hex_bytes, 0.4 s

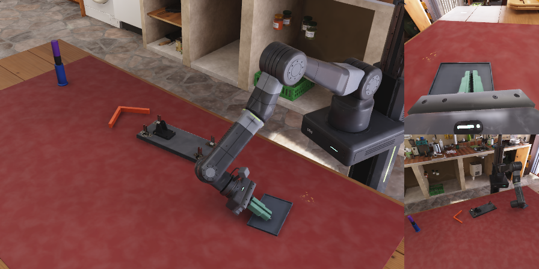R 191 951 906, 79 53 -31, -37 0 -93, 6. Base. Camera 971, 0 59 81, 100 0 0

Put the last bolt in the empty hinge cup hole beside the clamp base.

8507FF702800800800FF9800800800
